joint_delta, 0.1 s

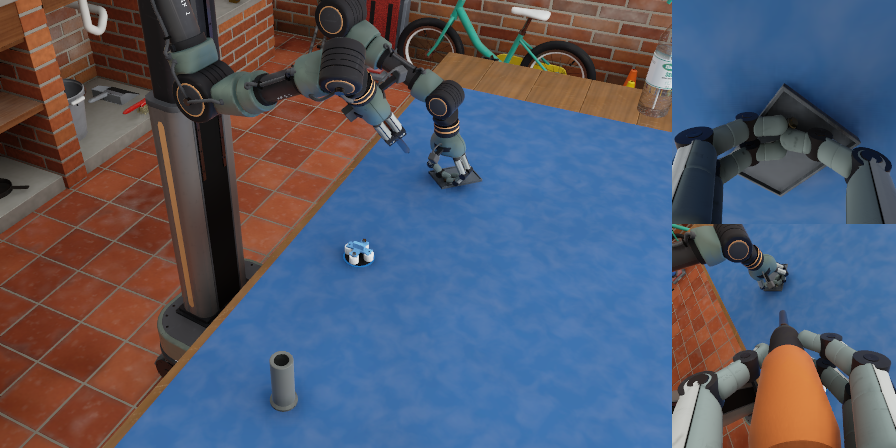R joints 13 0 105 44 -109 49, 475 -82 316, 3 66 -75, 86 -40 -31, 21, tips 0 -19 145, 12 20 146, -12 18 146. L joints 14 -1 55 -9 -62 -3, 494 261 3, 12 12 -99, -99 12 -11, 0, tips 0 6 129, 12 -6 130, -12 -5 130. Torso joints 889. Base. Camera 959 -1062 924, -41 68 -61, 85 52 1

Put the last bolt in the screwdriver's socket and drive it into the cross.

R500500502500499501485t500523489i500479492m500482493 L495501513501491500501t500498499i500502499m500501499 B500500500
